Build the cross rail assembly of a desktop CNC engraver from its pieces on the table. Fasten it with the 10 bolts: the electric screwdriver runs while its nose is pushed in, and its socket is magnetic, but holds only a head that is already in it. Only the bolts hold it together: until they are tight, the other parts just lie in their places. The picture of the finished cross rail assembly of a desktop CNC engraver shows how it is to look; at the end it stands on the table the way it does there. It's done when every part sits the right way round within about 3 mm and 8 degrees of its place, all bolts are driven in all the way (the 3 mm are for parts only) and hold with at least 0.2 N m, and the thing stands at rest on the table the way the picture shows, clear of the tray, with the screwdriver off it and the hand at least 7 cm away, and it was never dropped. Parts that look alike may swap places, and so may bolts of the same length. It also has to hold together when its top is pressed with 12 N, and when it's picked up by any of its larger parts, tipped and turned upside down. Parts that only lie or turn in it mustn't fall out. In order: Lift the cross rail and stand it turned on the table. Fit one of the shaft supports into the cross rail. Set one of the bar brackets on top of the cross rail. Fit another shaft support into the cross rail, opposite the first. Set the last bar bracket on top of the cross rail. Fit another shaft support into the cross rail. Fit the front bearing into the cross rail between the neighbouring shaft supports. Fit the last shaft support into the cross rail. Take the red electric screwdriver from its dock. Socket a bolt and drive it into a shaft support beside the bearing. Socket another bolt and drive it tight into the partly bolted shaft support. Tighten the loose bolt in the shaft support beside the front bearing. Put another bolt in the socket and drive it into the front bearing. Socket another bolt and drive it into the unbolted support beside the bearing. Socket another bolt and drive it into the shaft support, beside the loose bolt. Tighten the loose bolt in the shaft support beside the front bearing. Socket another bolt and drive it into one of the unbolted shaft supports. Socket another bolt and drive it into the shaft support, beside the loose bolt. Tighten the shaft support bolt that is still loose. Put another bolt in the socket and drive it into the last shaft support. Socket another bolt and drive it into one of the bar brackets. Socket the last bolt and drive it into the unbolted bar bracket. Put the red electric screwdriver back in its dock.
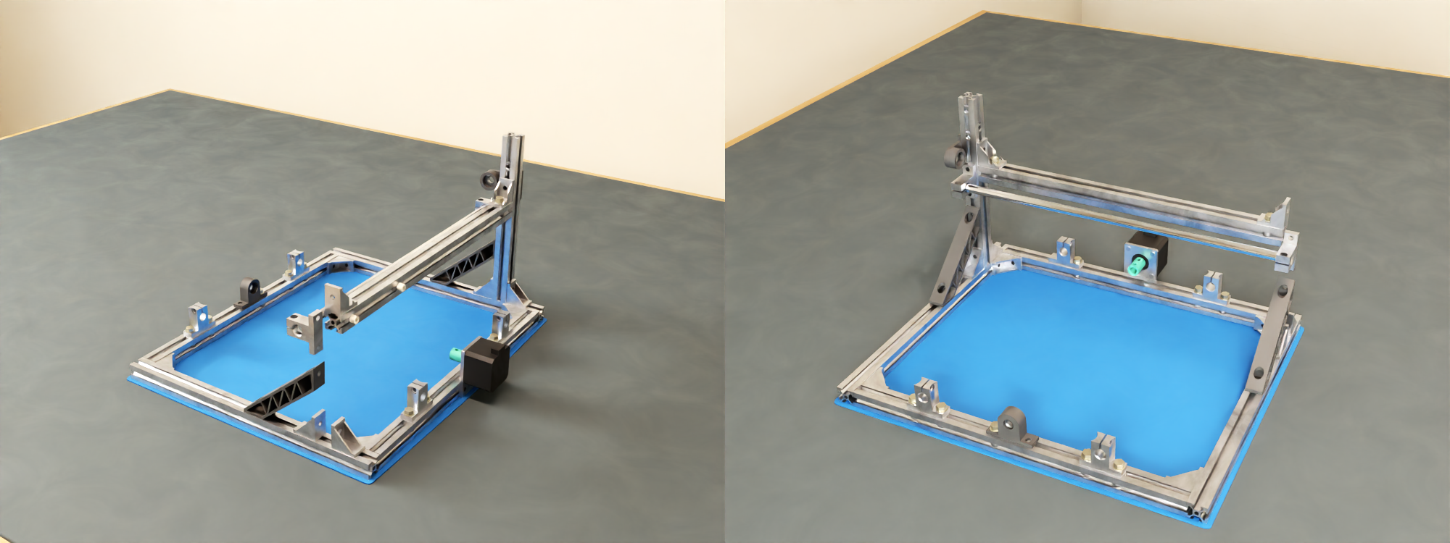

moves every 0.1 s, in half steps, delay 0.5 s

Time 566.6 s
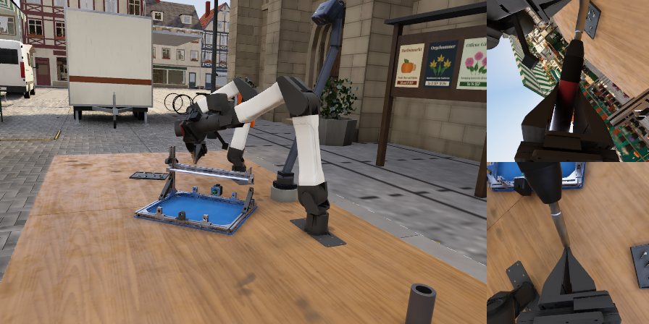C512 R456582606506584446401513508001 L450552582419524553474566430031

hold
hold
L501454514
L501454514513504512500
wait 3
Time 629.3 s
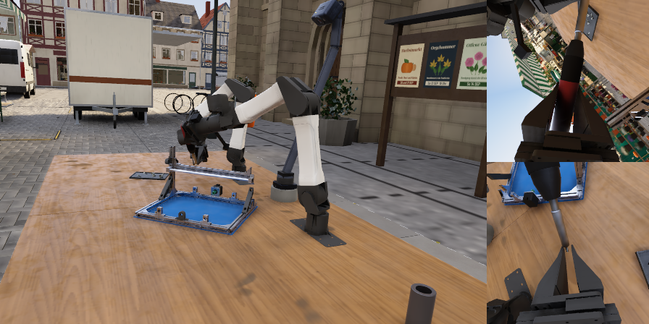C512 R456583606505572431401515509013 L450552582418525552475566429031

hold
hold
hold
hold
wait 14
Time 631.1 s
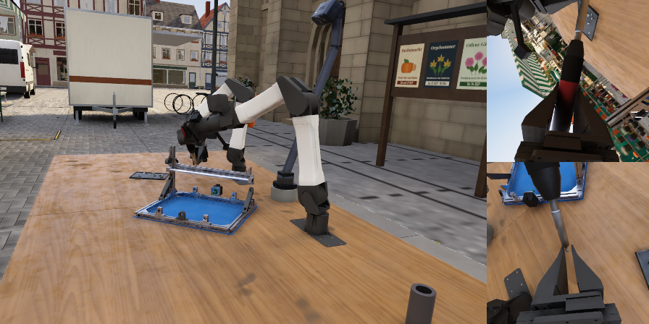C512 R456583606504572431401514509013 L450553582418525552475566429031

hold
hold
hold
hold
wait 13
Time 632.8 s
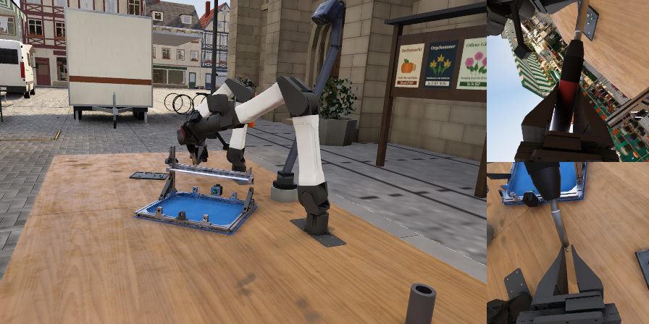C512 R457583606505572431401514509013 L450553582418525552475566429031

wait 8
L493412507
R500502498 L493404504
L494398499519500523500
L492390491
L489380484517500525500
L483372475
R498502498 L477364466514496530500
R496502499502498502500 L471356457513494532500
R491502498504496501500 L465348448510490537500
R485502495507490505500 L457338431506486542500
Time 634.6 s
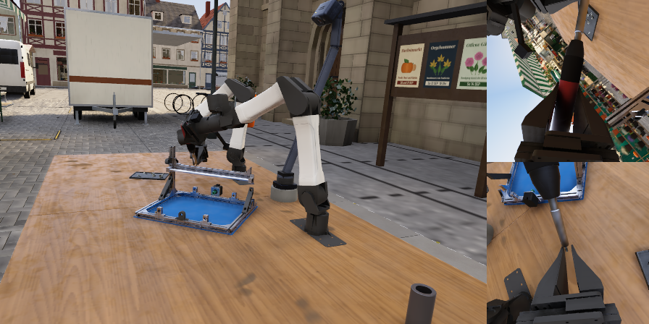C512 R457583606505572431401515509013 L450552581418525552475566429031

R470498494511482512500 L455330419503482546500
R455494491514474518500 L457326409502480549500
R444490485515468522500 L464326403500480549500
R438490478515466523500 L471330396495480548500
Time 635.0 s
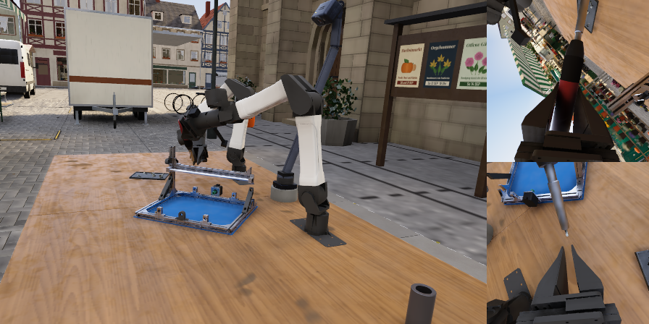C512 R457583606505572431401514508013 L447546574417524550475564427031

R436488468515464525500 L480348390492480542500
R437488462515464525500 L490382388487482535500
R439488453514464528500 L498418388481482528500
R442488446512464528500 L502450387476484521500
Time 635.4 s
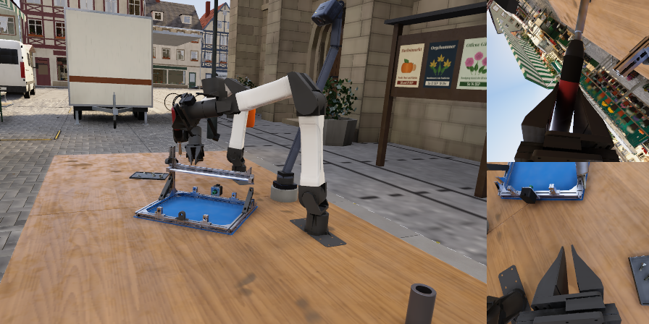C512 R452582604507576436400508498013 L440535561410517541474555420031

R442488436512464528500 L508478386475484515500
R442488426510464529500 L513498385473486508500
R445486419508464531500 L519508384474488503500
R452484412508464531500 L522512385474490503500
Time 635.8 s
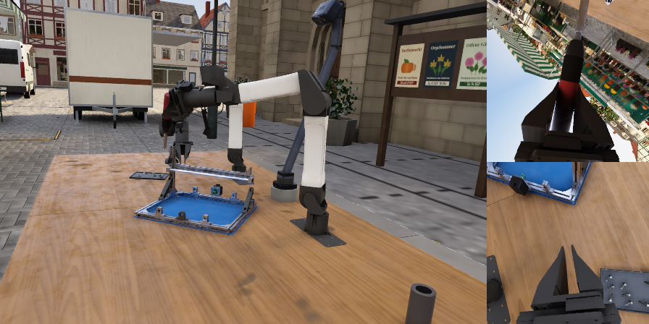C512 R442580599508582444402495479013 L436527543405513530478542412031

R456482405506464531500 L523514391474490503500
R459480396506466531500 L525512403474492503500
R464480391504466532500 L521504422479494506500
R472478383502466532500 L510492447486496513500
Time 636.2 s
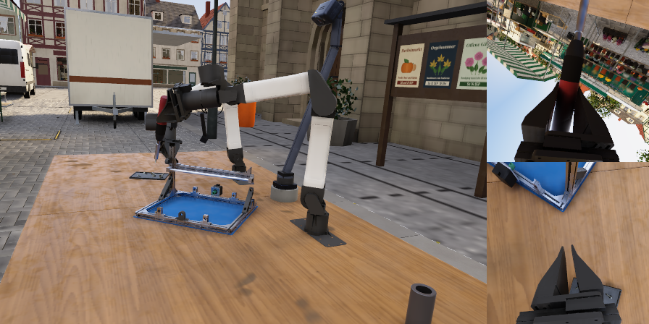C512 R432578588505587450411482459013 L438534523404522518487524404031

R483476375500466531500 L498484470
R492474371498466531500 L487482488498500521500
R502476371498468531500 L483472497498502521500
R509478372496468531500 L480458500
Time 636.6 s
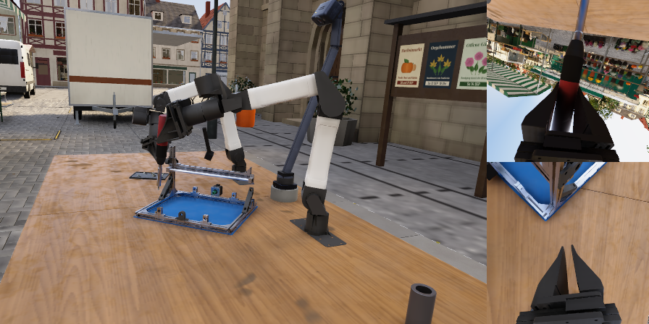C512 R425574572499589454425469442013 L443547505407536508494509401031

R517482374496470529500 L477450498
R528490376495470526500 L477448498501500524500
R541506388498472521500
R553534410504474511500
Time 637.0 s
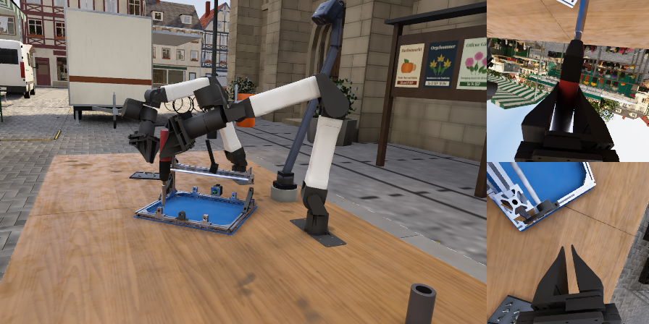C512 R423570551492588453444457429013 L446556500409540505496504400031

R564562434511478504500
R570584453516480499500
R573596467520480496500
R580604480521480494500
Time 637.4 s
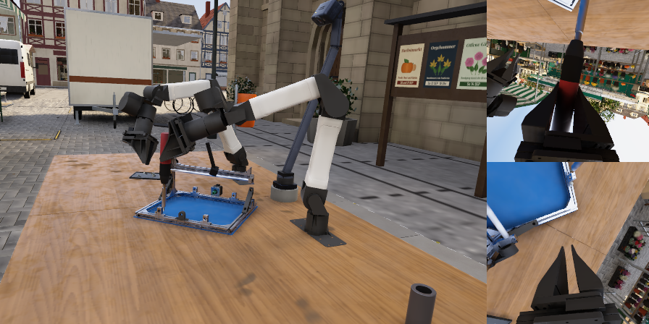C512 R427567530487585449465448422013 L445556500408540505496503400031

R578604490521482494500
R565594499519484494500
R547574503515488495500
R529550502
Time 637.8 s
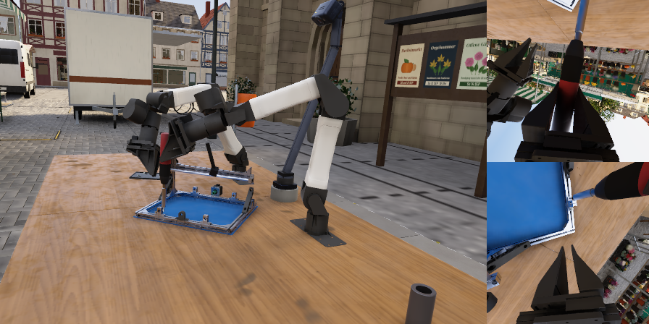C512 R438576519492587452476451416013 L446557500408540505496503400031

R515532503
hold
hold
hold
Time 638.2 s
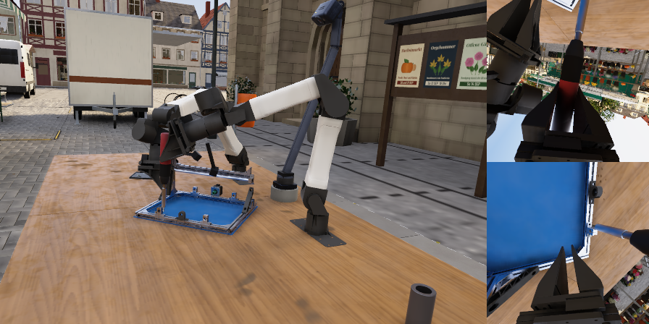C512 R448588517498592460482460410013 L446557500408540505496503400031

hold
hold
hold
hold
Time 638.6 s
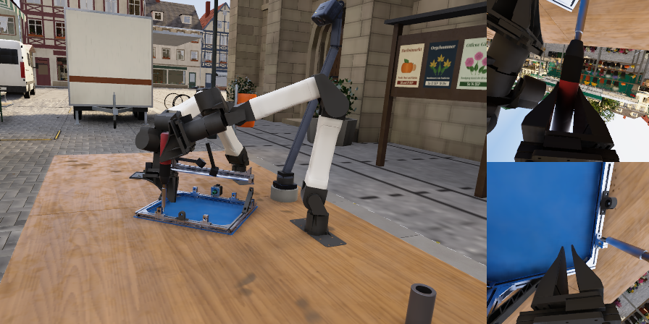C512 R452593518501593463484463408013 L446557500408540505496503400031

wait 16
R502510500 L478450500
R500500498500500500500 L478452500500500520500
R499496496 L477454498502500518500
L475458499
L476458501
hold
L478450500500500520500
L478448500
hold
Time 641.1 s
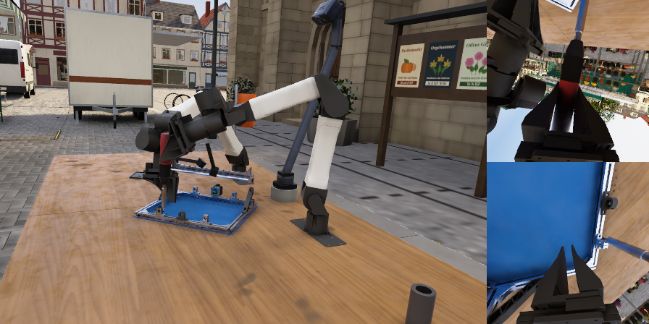C512 R452593518501593463484463408013 L445557500409540505496503400031

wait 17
L476444501
L474436503500500522500
L474434501
L474434501501500524500
hold
hold
hold
hold
hold
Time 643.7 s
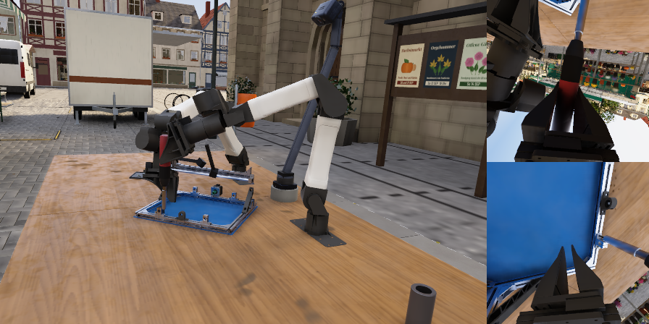C512 R452593518501593463484463408013 L445558501409541505496503400031

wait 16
L472436504
L472438504500500522500
hold
hold
hold
hold
hold
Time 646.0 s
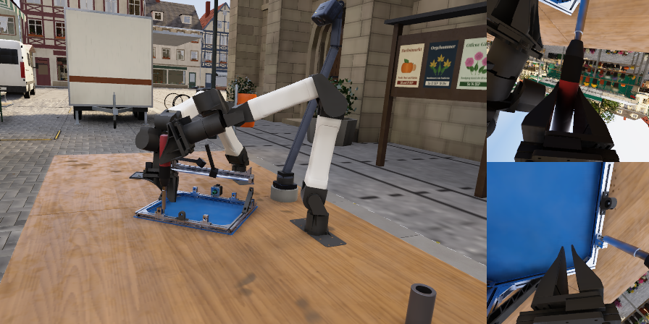C512 R452592518501593463484463408013 L445558501409541505496503400031

hold
hold
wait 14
L474434503501500524500
L476432503501500526500
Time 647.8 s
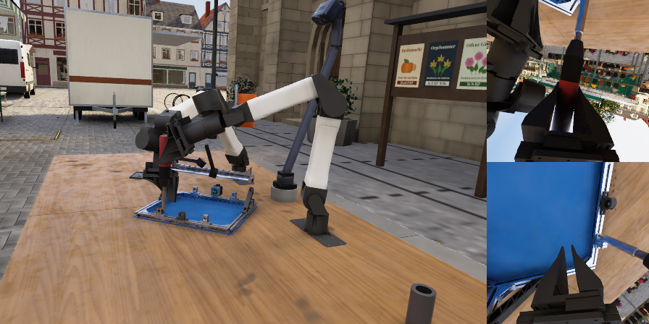C512 R452592517501593463484463408013 L445558501409541506496504400031

L476430503
hold
hold
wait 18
L478432502
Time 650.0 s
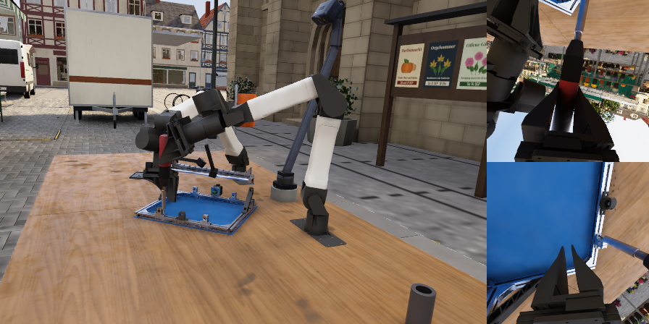C512 R452592517501593462484463408013 L445558501409541505496503400031

L476442503500500522500
L476452503502500520500
L476458501502500518500
L474460501
L474460503502500518500
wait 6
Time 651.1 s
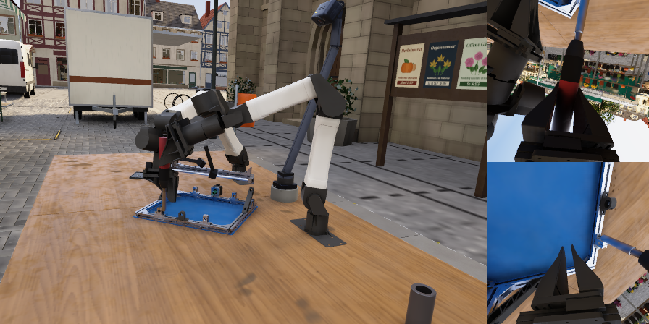C512 R452592517501593462484463408013 L445560501410543505496504400031

hold
hold
hold
hold
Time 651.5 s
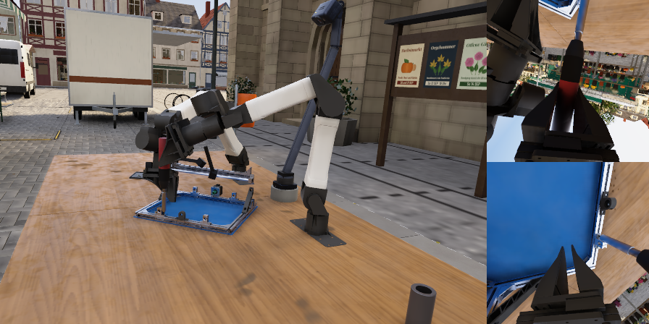C512 R452592517501593462484463408013 L445560501410543505496504400031

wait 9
L476446501500500520500
L478442500500500522500
L480436500498500523500
hold
hold
hold
hold
hold
hold
hold
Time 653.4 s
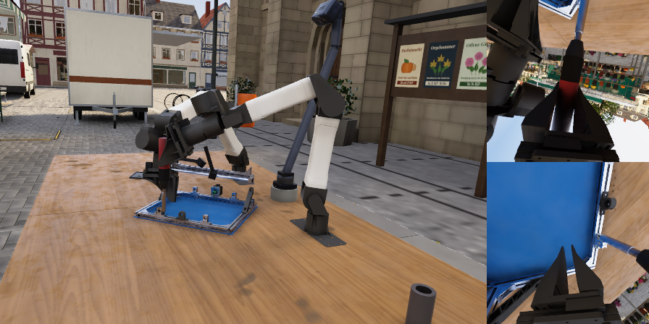C512 R452592517501593462484463408013 L445560501410543505496503400031

hold
hold
hold
hold
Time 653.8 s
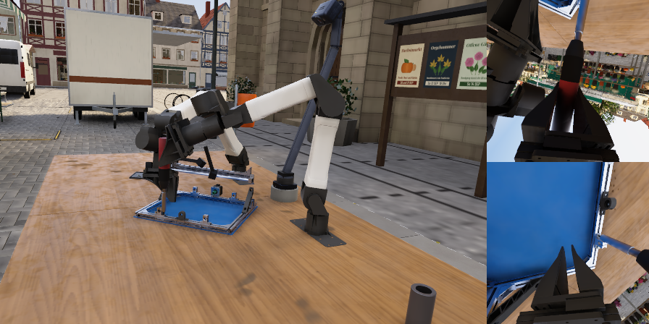C512 R452592517501593462484463408013 L445560501410543505496503400031

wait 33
L478440500
L478448502500500522500
L476452503
L476454503
L478458502
hold
L480462502502500518500
L482470500501500514500
L486482501500500508500
L494496501501500504500
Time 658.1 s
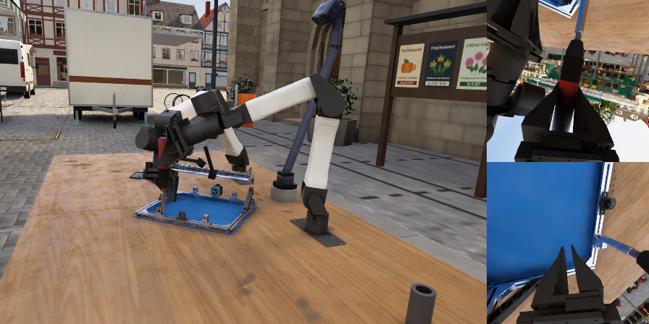C512 R452592517501593462484463408013 L444560501409542505496504400031

L496504499500500500500
L496504501
hold
hold
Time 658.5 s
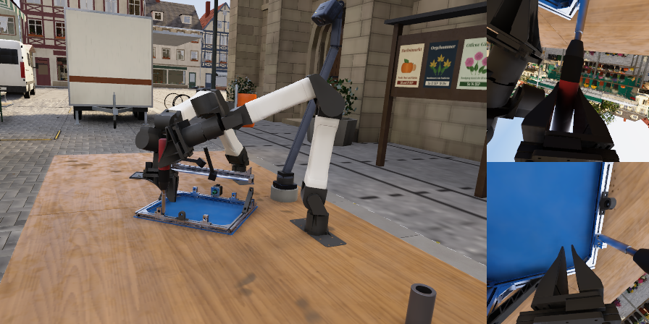C512 R452592517501593462484463408013 L445561501410543505496504400031

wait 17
L495498495498498502500
L489490486497498505500
L488486482495498505500
L488484480493496506500
L488482480
L487482478491494508500
hold
hold
L491486487495496505500
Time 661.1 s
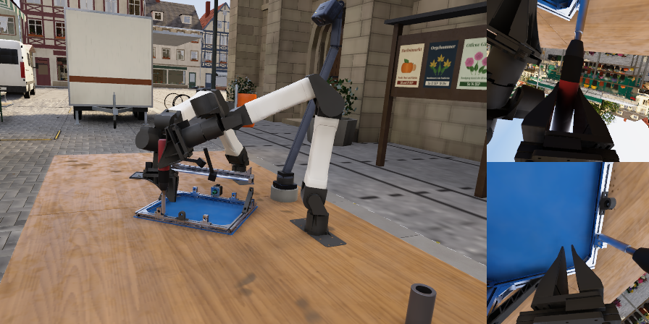C512 R452592517501593462484463408013 L444561500410543505496503400031

L498492498500500502500
L498494502
L498494500500500502500
hold
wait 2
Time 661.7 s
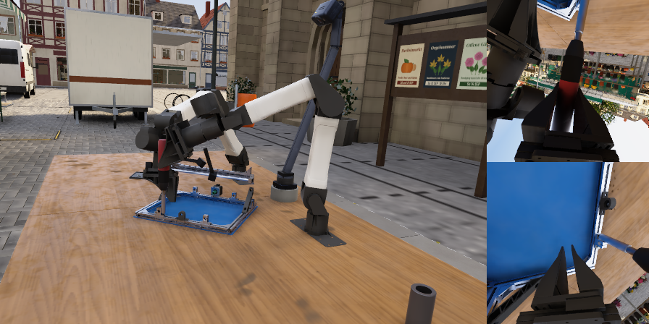C512 R452592517501593462484463408013 L445562500410543505496503400031

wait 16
L500496498
L505510497499500496500
L514530497500500488500
L530564496499500476500
L550602496498500462500
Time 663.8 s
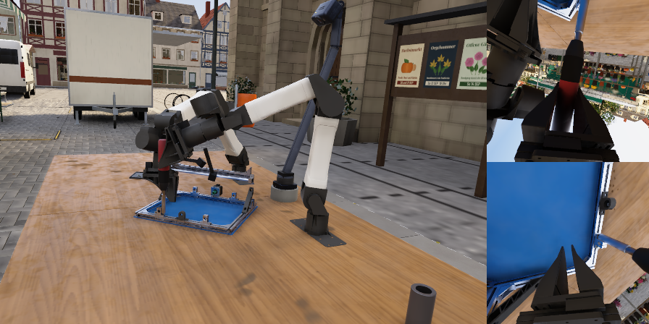C512 R452592517501593462484463409013 L445562500410543505496503400031

L571634496498500447500
L591660496497500435500
L595666495496500431500
L595664495
L595662493
L595662493
hold
L593662495
hold
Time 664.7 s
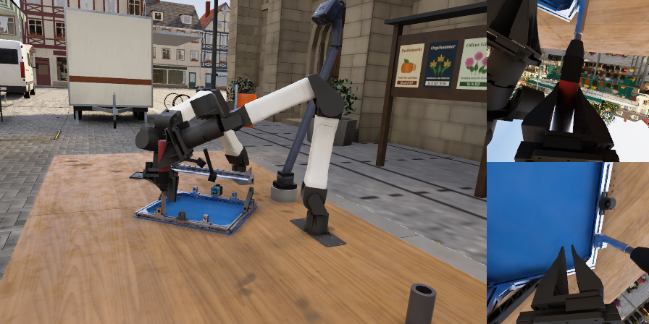C512 R452592517501593462484463409013 L445563500410544505495503400031

hold
L595662493
L595662493
hold
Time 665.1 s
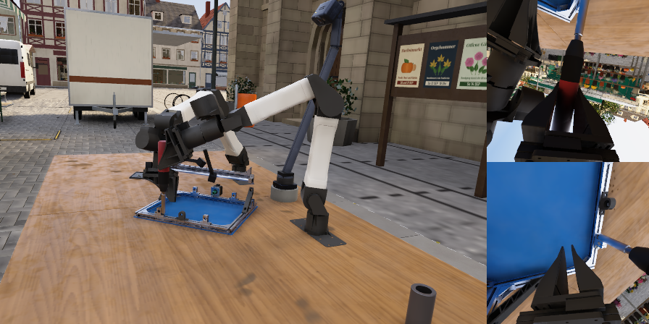C512 R452592517501593462484463409013 L445564500410544505495503400031

L595662495
hold
hold
L597662495
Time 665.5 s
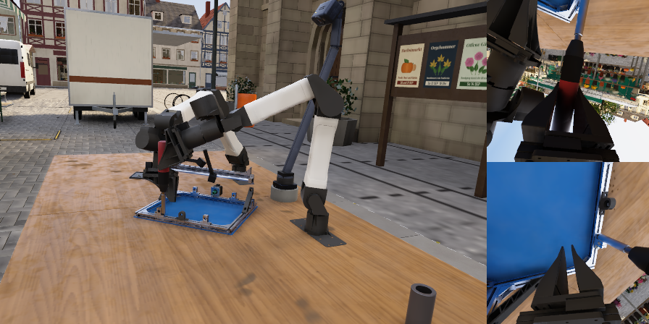C512 R452592517501593462484463409013 L445564500410544505496503400031

hold
hold
hold
hold
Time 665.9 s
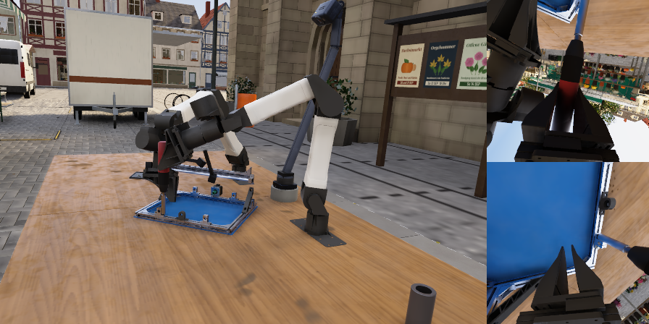C512 R452592517501593462484463409013 L445564500410544505495503400031

L595662495
hold
hold
hold
